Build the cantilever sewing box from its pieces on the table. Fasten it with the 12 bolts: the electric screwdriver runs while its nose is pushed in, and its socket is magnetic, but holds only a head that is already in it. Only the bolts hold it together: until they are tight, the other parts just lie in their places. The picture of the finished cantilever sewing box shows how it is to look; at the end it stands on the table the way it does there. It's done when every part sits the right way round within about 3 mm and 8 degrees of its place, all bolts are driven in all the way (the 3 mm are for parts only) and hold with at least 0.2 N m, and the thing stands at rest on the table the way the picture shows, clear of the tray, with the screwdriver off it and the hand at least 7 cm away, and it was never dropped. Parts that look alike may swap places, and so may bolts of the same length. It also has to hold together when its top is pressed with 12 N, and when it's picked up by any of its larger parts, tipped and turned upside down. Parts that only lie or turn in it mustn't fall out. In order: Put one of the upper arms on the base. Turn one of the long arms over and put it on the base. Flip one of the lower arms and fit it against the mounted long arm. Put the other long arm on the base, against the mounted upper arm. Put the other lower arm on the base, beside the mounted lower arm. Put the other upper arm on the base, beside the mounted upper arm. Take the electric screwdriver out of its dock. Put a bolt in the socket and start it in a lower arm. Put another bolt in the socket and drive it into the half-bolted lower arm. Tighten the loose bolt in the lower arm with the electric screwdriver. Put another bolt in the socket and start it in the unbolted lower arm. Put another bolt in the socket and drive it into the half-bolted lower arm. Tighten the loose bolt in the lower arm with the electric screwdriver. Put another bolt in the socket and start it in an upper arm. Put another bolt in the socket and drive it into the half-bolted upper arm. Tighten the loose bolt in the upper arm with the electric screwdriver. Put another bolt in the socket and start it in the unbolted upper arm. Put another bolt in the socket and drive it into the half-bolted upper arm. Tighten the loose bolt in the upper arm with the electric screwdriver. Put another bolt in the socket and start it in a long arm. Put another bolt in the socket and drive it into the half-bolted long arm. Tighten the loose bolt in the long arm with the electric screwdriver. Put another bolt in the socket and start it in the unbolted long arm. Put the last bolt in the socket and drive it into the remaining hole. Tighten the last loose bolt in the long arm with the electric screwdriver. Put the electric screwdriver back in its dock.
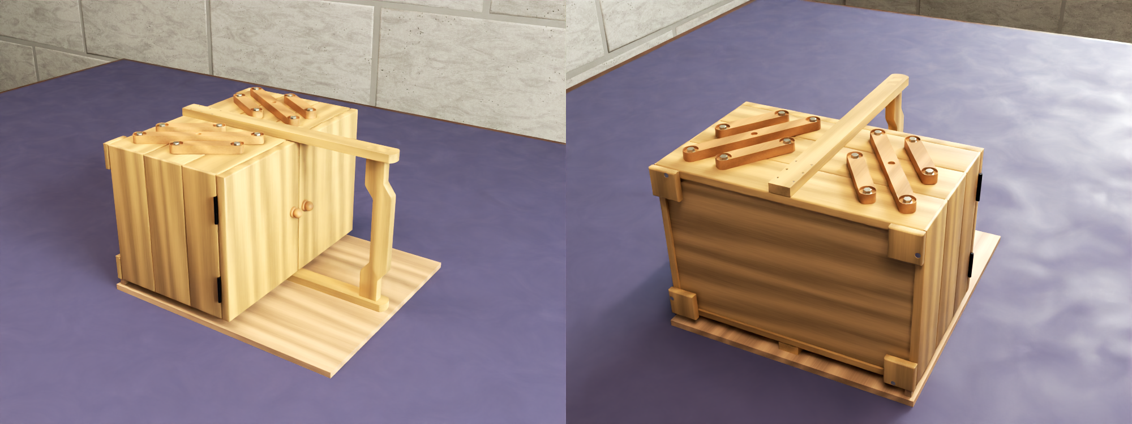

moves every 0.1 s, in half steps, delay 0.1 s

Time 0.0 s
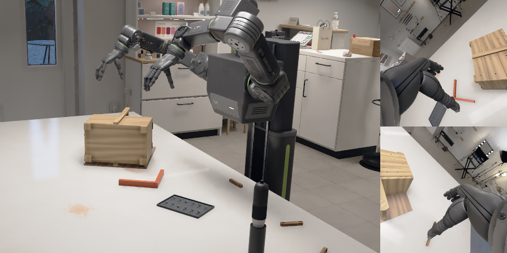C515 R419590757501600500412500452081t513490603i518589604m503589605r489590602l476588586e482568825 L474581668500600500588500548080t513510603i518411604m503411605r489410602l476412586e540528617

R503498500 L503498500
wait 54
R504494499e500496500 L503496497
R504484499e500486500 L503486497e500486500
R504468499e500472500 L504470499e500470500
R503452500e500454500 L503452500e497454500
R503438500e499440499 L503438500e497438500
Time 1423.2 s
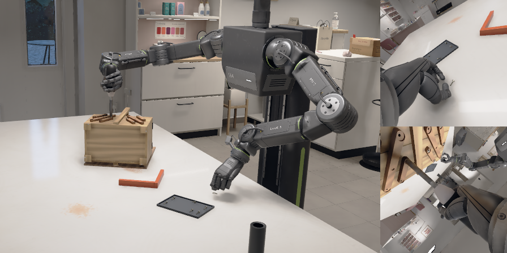C515 R424587686460518410591519463000t514540601i520546604m505527596r489539603l477540591e469568789 L527655621483597514563500577003t515472590i515449592m505464562r492467556l482467550e607582593

Rt501516493 L496508507
L496508507
Ri500486494 L496506507
L497506506
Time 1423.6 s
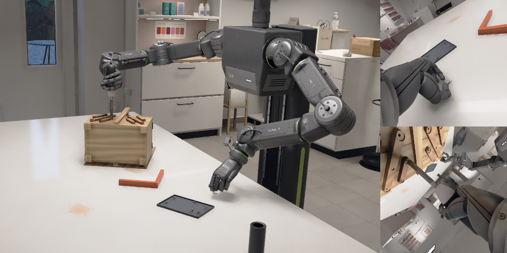C515 R424587686460518410591519463000t513540602i516547604m505527596r489539603l477539590e469568789 L526657622483597514563500577003t515472590i515449592m505464562r492467556l482467550e606584594

Rl500498500 L497504506
L500508503
L501510501
L503510500
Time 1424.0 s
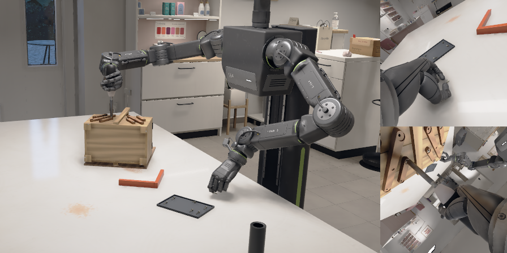C515 R424587686460518410591519463000t513540602i517546604m505527596r489539603l476540591e469568789 L525658622483597514563500577003t515472590i515449592m505464562r492467556l482467550e606585595

Rl501497499 L503510500
hold
L501506501
hold
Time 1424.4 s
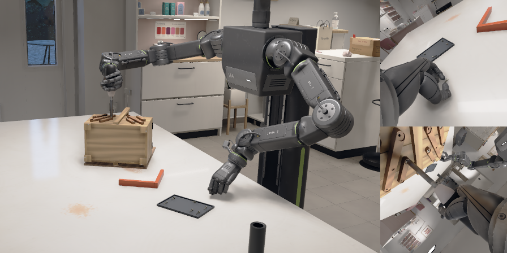C515 R424587686460518410591519463000t514540602i517546604m505527596r489539603l476539591e469568789 L525659622483597514563500577003t515472590i515449592m505464562r492467556l482467550e606586595

L501504501
hold
L500504500
Rl502497499
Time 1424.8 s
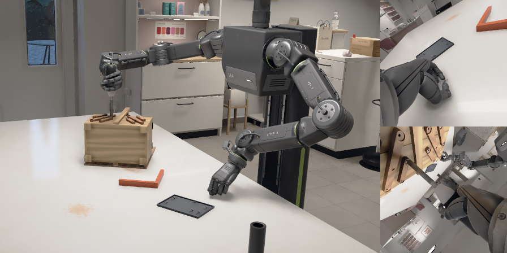C515 R424587686460518410591519463000t514540602i517546604m505527596r489539603l476539591e469568789 L525660622483597514563500577002t515472590i515450592m505464562r492467556l482467550e605586595

L503500500
L503498500
hold
Rl501498499 Li500499500
Ri499485493 Li499499500
hold
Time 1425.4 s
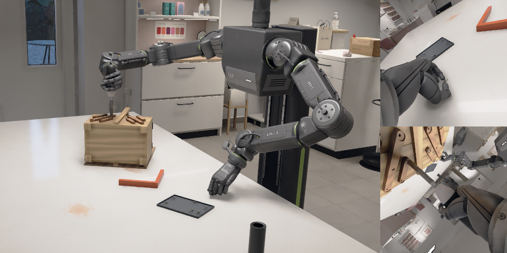C515 R424587686460518410591519463000t514540602i517546604m505527596r489539603l477539591e469568789 L525660622483597514563500577003t515472590i515449592m505464562r492467556l482467550e605586595

hold
Ri497487494l501498499 L500500500
L500504500
Rl501498499 Lt500499500i500501500
Lt500496499i500504499m500500499r500499499l500500499
Ri498486494 Lt500494498i501506498m500500497r500500497l500500498
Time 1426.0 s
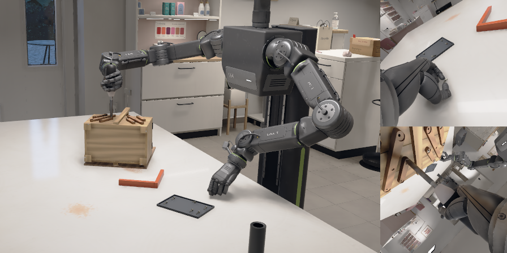C515 R424587686460518410591519463000t514540602i519546604m505527596r489539603l477539590e469568789 L525660622483597514563500577002t515471590i515449591m505464562r492467556l482467550e605586595

hold
L503502500t501496498i501504498m500500497l501500498
Lt500497499m500500497r500500498l501500498
Rm500499499l501498499 Li500502500r500500498
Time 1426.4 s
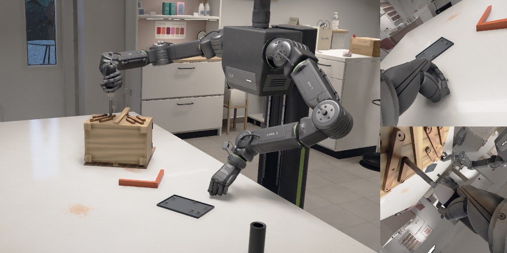C515 R424587686460518410591519463000t515540601i523544603m505527596r489539603l478539590e469568789 L525660622483597514563500577000t515466588i516454589m505464559r492467553l483467548e605586595

Li500503500m500500497r500500498l500500498
Ri493487494 Li500503499r500500498l500500498
Lt501497499i501504499m500500497r500500498
Ri493486493 Lr500500498l500500498
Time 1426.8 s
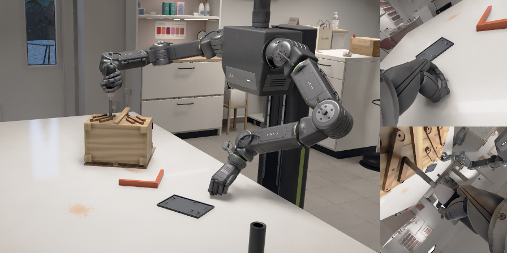C515 R424587686460518410591519463000t515539601i524544603m505526596r489539603l479539590e469568789 L525660622483597514563500577000t515466588i516455590m505464555r492467550l483467545e605586595

Lm500499498
Rt501516493 Lt500496499r499499499l500499499
Rt503516493i498486494 Lm500499499l500499499
Ri499486494 Lr500499499
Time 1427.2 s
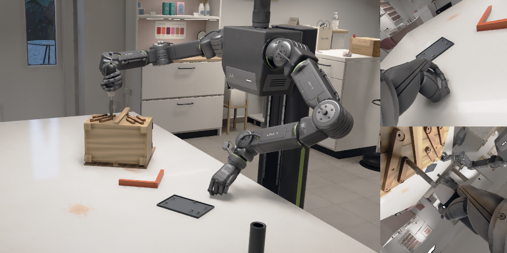C515 R424587686460518410591519463000t513540602i517545603m505527596r489539603l478539590e469568789 L525660622483597514563500577000t515466589i516455590m505463553r492466548l482466544e605586595

Rt503517492i500486494 L501498501r500499499l500499499
Ri502486494l501499500 L501492501i500504498r500499499
Rl500499500 L501488501
L503482500t500496498r500499499
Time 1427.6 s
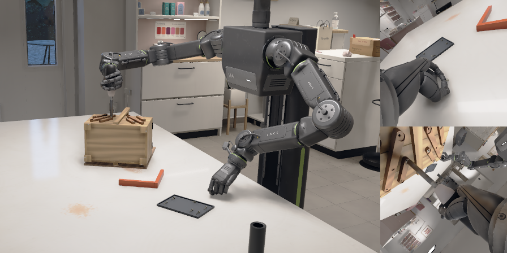C515 R424587686460518410591519463000t513540602i514547604m505527596r489539603l477538590e469568789 L525660622483597514563500577000t515466589i516455591m505463553r492465547l482465543e605586595

L501482501t501495498i501505498
Rl500499500 L501482501r500499500
hold
L503492500
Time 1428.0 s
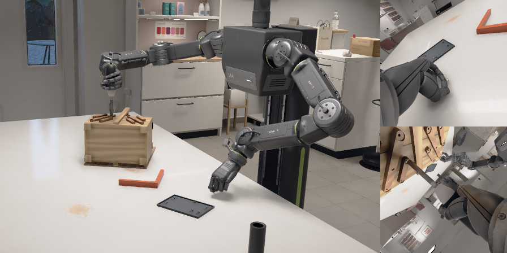C515 R424587686460518410591519463000t513540602i514547604m505527596r489539603l476539591e469568789 L525657622483597514563500577000t515466590i516455591m505463553r492464547l482465543e606585595

hold
Rl500498499
hold
Rt502517492
Rl499499500
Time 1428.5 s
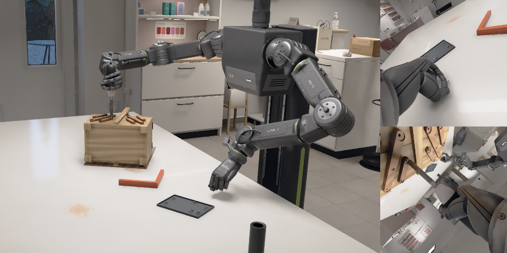C515 R424587686460518410591519463000t513540602i514546604m505527597r489539603l476540591e469568789 L525657622483597514563500577000t515466590i516455591m505463553r492464547l482465543e606584594

Ri502485493m500499500
hold
hold
hold
Rm500500499
hold
hold
hold
Rm500500501
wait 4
Rt502517492
hold
hold
Rl499498499
hold
Rt501516492
Rm500499499
Rl499498500
Rt501516493i502484493
hold
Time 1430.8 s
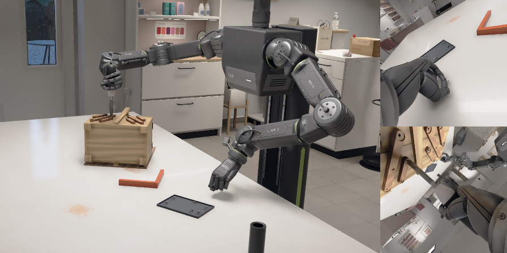C515 R424587686460518410591519463000t513540601i516546604m505527596r489539603l475541591e469568789 L525657622483597514563500577000t515466590i516455591m505463553r492464547l482465543e606584594

Ri501485493
Ri497488495l500497499
hold
Ri502485493
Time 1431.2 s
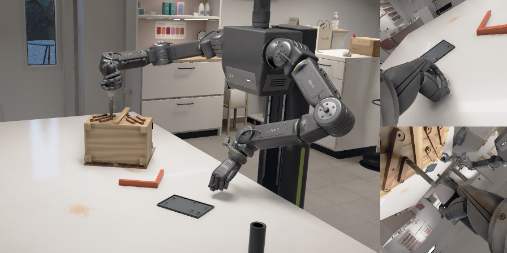C515 R424587686460518410591519463000t513540602i515547604m505527596r489539603l476540591e469568789 L525657622483597514563500577000t515466590i516455591m505463553r492464547l482465543e606584594

hold
Rm500500501
Rl499498499
hold
Rm500499499
Rt501517492
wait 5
Ri502484493l498499500
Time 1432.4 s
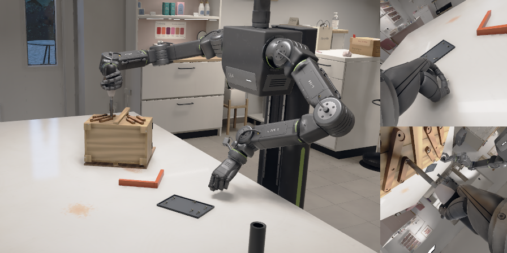C515 R424587686460518410591519463000t513539602i514546604m505527597r489539603l476540590e469568789 L525657622483597514563500577000t515466590i516455591m505463553r492464547l482465543e606584594

hold
Ri501485493
Rt500515493i498489495l499497499
Ri498488494
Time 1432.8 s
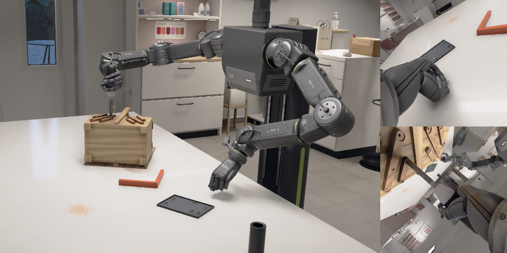C515 R424587686460518410591519463000t513540601i516546604m505527597r489539603l475541591e469568789 L525657622483597514563500577000t515466590i516455591m505463553r492464547l482465543e606584594

Rt501516493i501485494 L501500501500502500500
Ri500486494 L500500500500508500500
Rt500515493i498487494l500498499 L501498499499514501500
Ri495492497l500497499 L501498499499520501500
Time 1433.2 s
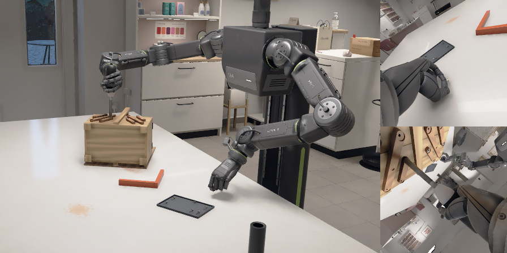C515 R424587686460518410591519463000t513540601i520545603m505527597r489539603l476541590e469568789 L525657622483597515566500575000t515466590i516455591m505463553r492464547l482465543e606584594

Ri497490496 L503498500500522500500
Rt501515493i499486494 L501500501500520500500
L503498500500516500500
hold
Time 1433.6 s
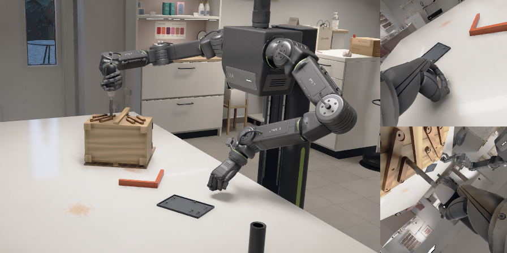C515 R424587686460518410591519463000t512540601i514547604m505527597r489539603l476540590e469568789 L525657622485598516574500567000t515466590i516455591m505463553r492464547l482465543e607581593

Ri503483492l499499500
L501500501
hold
Ri501485493
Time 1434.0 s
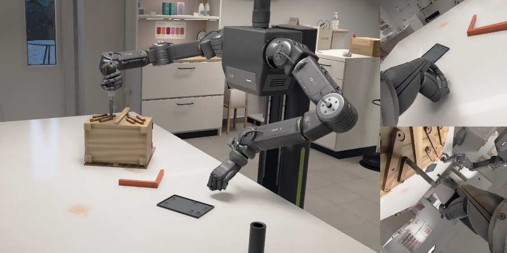C515 R424587686460518410591519463000t512540601i516546604m505527597r489539603l475541590e469568789 L525657622485598517575500566000t515466590i516455591m505463553r492464547l482465543e607581593

hold
Ri500486494m500498499
Ri497489496l500497499
Rt500515494i496491497l500497499
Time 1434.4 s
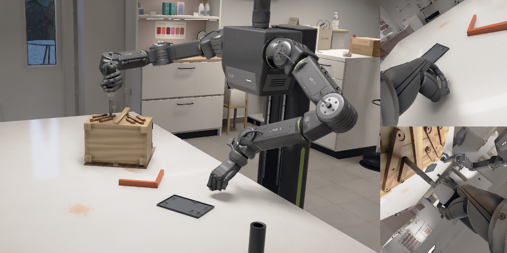C515 R424587686460518410591519463000t514540601i522544603m505527597r489539603l476541591e469568789 L525657622485598517575500566000t515466590i516455591m505463553r492464547l482465543e607581593

Ri495491496l500497499
Ri497487494
Rt501515493
Ri499486494
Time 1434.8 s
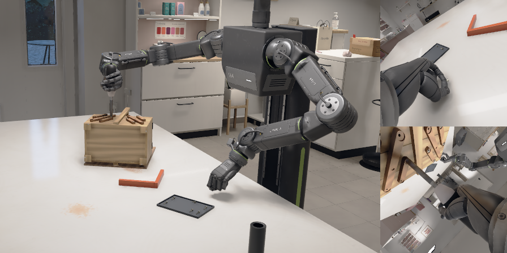C515 R424587686460518410591519463000t513540601i517546604m505527597r489539603l476540590e469568789 L525657622485598517575500566000t515466590i516455591m505463553r492464547l482465543e607581593

hold
Rm501498498
hold
Rl501498500
Lt501493496i501506496
R503494500 L499496499t502488492i503511492m500500501r500500501l500500501
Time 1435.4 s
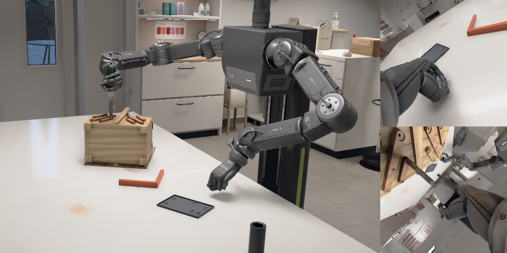C515 R424587686460518410591519463000t513541601i518546604m505527596r489539603l476540591e469568789 L525657622485598517575500566000t515466590i516455591m505463553r492464547l482465543e607581593

R503492500l501497499 L494492497t503484489i504515489
R503488500l502497499 L486484494r499500500
R506486500 L479478490t503483488i504516488l500500499
R510484496502502496500 L469470488m500500499
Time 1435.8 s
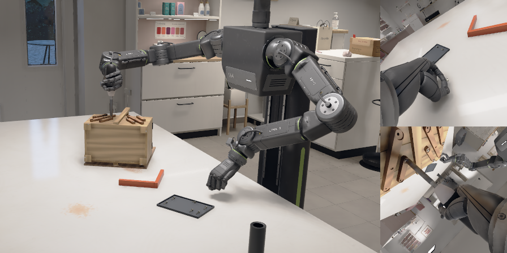C515 R424586686460518410591519463000t513541601i518546604m505527596r489539603l476539591e469567789 L523655622485598517575500566000t515465590i516455591m505463553r491464548l482465544e606581593

R514484489500506492500 L462464483
R523486481498510486500 L455458482
R532490473498514480500 L450452479
R543496464498518474500 L445450477
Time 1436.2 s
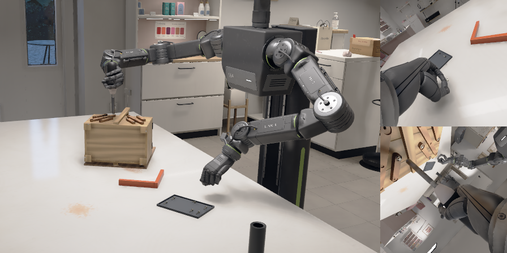C515 R426584684457520412590514460000t513541601i518546604m505527596r489539603l476539591e470567789 L517650619485598517575500566000t515465590i516455591m505463552r491464547l481465543e603580591

R551502458497522470500l502498499 L445448477
R556504452495524466500i498485493 L450450479r500499499
R561506448495526463500 L454454480
R564508445495526460500i497486494l502498499 L459460483e471492492
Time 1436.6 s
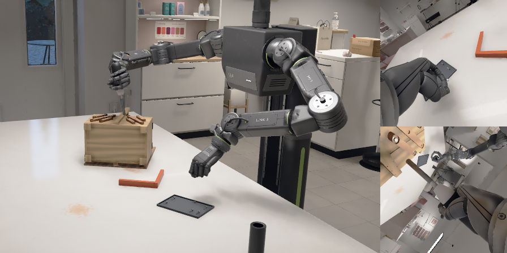C515 R433585677451526417586499448000t514540601i521545603m505527596r489539603l477539590e470567789 L508641615486598517575500566000t515465590i516455591m505463552r491464547l481465543e598579590

R565508444495526460500i495489495m500499499l502498499 L468466486
R565508444495528460500t501515494i495488495 L476476489
R564510445495528460500i497487494 L485484493
R561512448494528462500i498486493 L492490497
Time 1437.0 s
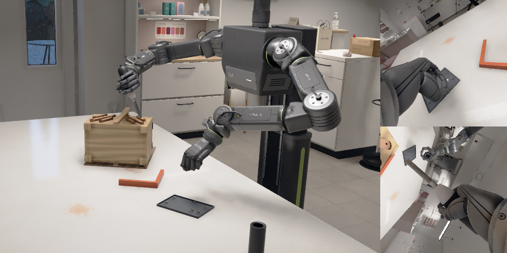C515 R443587668445536425574479436000t513540601i518546604m505527596r489539603l477539590e467564786 L503637613486598517575500566000t515465590i516455591m505463552r491463547l481465542e595578589

R555518451495528463500t502516493
R549528456497528462500
R545538463497526462500
R539548469497526462500l501499500
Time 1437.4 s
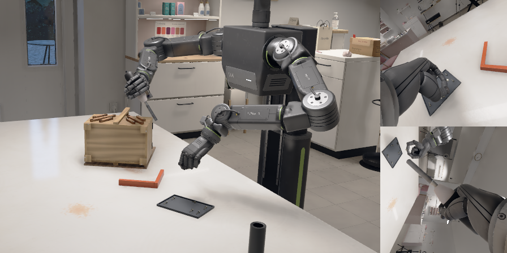C515 R452591659443546432557463427000t513540602i516546604m505527596r489539603l477538590e463561777 L502636612485598517575500566000t515465590i516455591m505463552r491463547l481465542e594578589

R535558473497528462500
R530562474497528462500
R529568475495528460500m500499500
R529568475495528460500
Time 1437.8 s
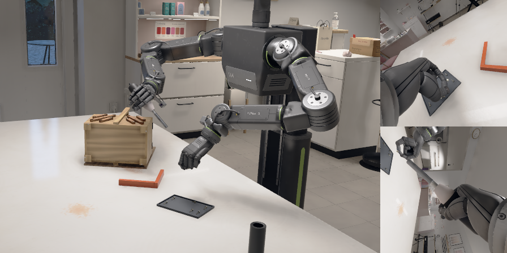C515 R457601655444557440535451420000t513540602i516546604m505527596r489539603l476539591e462568770 L502636612485598517575500566000t515465590i516455591m505463552r491463547l481465542e594578589

R529568475495528460500
R529568475497528462500
R528568477497528462500m500499499
R526570475497528462500e518560455
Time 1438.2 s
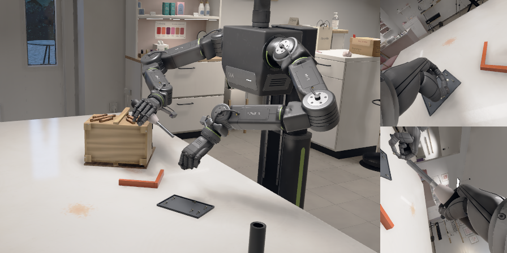C515 R461613650449568447510443418000t513540602i516546604m505527597r489539603l476539591e465579763 L502636612485598517575500566000t515465590i516455591m505463552r491463547l481465542e594578589

R526568475497528462500
R526568475495528460500
R526568478494528462500l501498499
R526566478495528463500e534554460
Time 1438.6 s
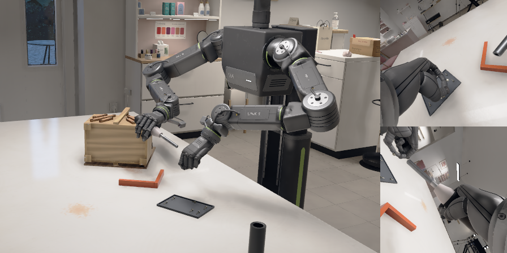C515 R465625646457577453484442420000t513540602i516546604m505527596r489539603l476539591e469590756 L502636612485598517575500566000t515465590i516455591m505463552r491463547l481465542e594579589

R528566477495526463500
R529560475495524466500
R529554475497522470500l500499500
R528544474498518474500e528534460
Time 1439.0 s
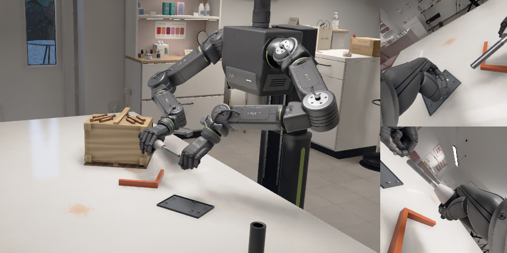C515 R470637642467584456462446425000t513540602i516546604m505527596r489539603l477539590e475598750 L502636612485598517575500566000t515465590i516455591m505463552r491463547l481465542e594579589

R526534475498514480500
R525522477499510487500
R523512481500506492500
R519504485
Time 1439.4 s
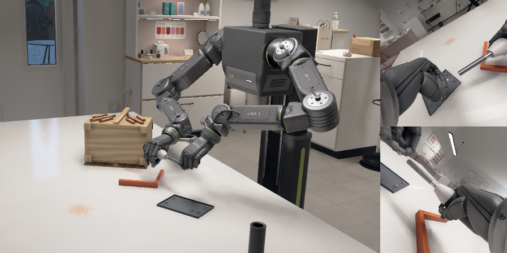C515 R474643638473586458450450430000t513540602i516546604m505527596r489539603l476539591e479602744 L502636612485598517575500566000t515465590i516455591m505463552r491463547l481465542e594579589

R512500492500502497500
R507496496
hold
R501496501
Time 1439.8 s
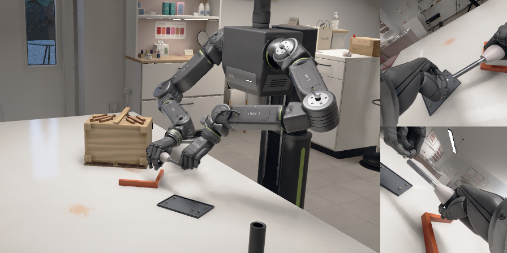C515 R476643636474587458448450430000t513540602i516546604m505527596r489539603l476539591e480603743 L502636612485598517575500566000t515465590i516455591m505463552r491463547l481465542e594579589

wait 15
Rl500498500
hold
Rl500498499
Ri501486494
hold
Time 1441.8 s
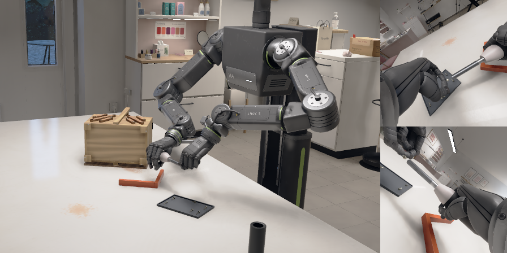C515 R476643636474587458448450430000t513540602i518546604m505527596r489539603l476540591e480603743 L502636612485597517575500566000t515465590i516455591m505463552r491463547l481465542e594579589

hold
Ri495490496l501497499
hold
hold
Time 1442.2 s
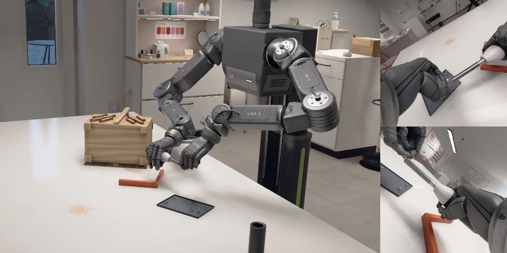C515 R476643636474587458448450430000t514540601i520546604m505527596r489539603l477540590e480603743 L502636612485597517575500566000t515465590i516455591m505463552r491463547l481465542e594579589

Ri497487494
Ri497486493
hold
hold
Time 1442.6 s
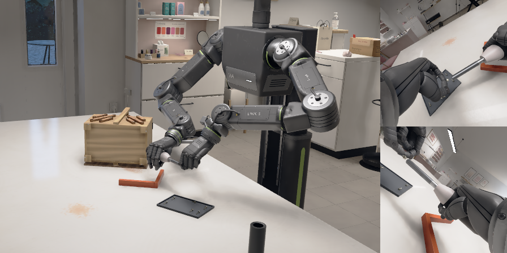C515 R476643636474587458448450430000t513539602i514546603m505527596r489539603l477539590e480603743 L502636612485597517575500566000t515465590i516455591m505463552r491463547l481465542e594579589

Rt503517492i503485494 Lt502483488
Rl500499500
hold
Ri503484493
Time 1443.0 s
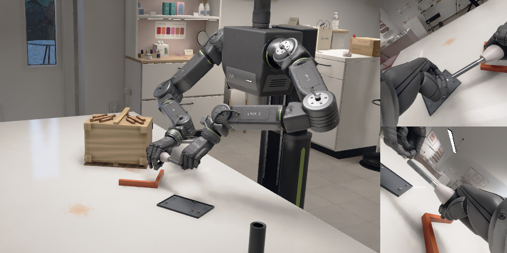C515 R476643636474587458448450430000t513540601i514547604m505527596r489539603l476539591e480603743 L502636612485597517575500566000t515465590i516455591m505463552r491463547l481465542e594579589

hold
hold
Rl500498499
hold
hold
Rl499499500
Rt502516493
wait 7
Rm500500499
Ri502484492
Rm500500501
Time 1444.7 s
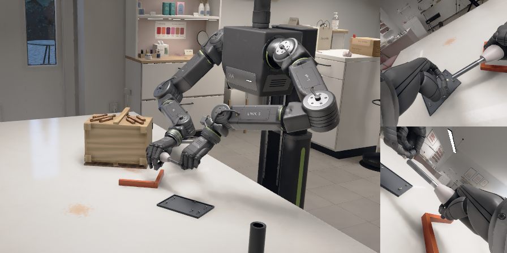C515 R476643636474587458448450430000t513540602i516546604m505527596r489539603l475540591e480603743 L502636612485597517575500566000t515465590i516455591m505463552r491463547l481465542e594579589

Ri501485493m500500501
Rt501516493i498489496m500499500l500497499
Ri498489495
Ri501485493
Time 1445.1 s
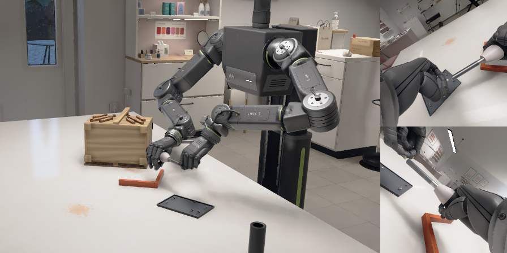C515 R476643636474587458448450430000t513540601i517546604m505527597r489539603l476540591e480603743 L502636612485597517575500566000t515465590i516455591m505463552r491463547l481465542e594579589

Ri499486494
Ri502484493
Rt502517492
hold
Ri503483492l499498500
Rt501517492
hold
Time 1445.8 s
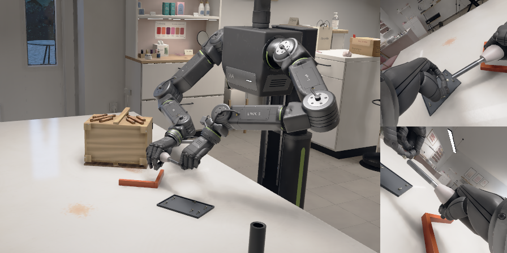C515 R476643636474587458448450430000t513540602i515546604m505527597r489539603l475540591e480603743 L502636612485597517575500566000t515465590i516455591m505463552r491463547l481465542e594579589

Rt501516493i501485493l500497499
hold
Ri500486494
Ri498489495m500499499l500497499
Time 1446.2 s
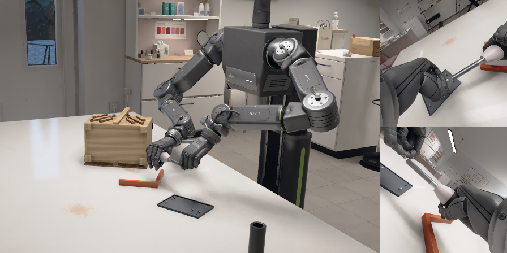C515 R476643636474587458448450430000t514540602i519545603m505527597r489539603l476540591e480603743 L502636612485597517575500566000t515465590i516455591m505463552r491463547l481465542e594579589

Ri497490496l500497499
Rl501497499
Ri498488495
hold
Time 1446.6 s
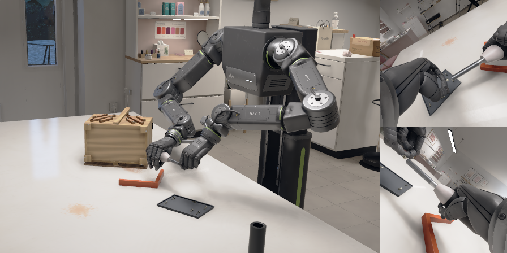C515 R476643636474587458448450430000t514540601i518546604m505527597r489539603l476540591e480603743 L502636612485597517575500566000t515465590i516455591m505463552r491463547l481465542e594579589

Ri498487494
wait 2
Ri500486494
Ri500486494
Ri498487495
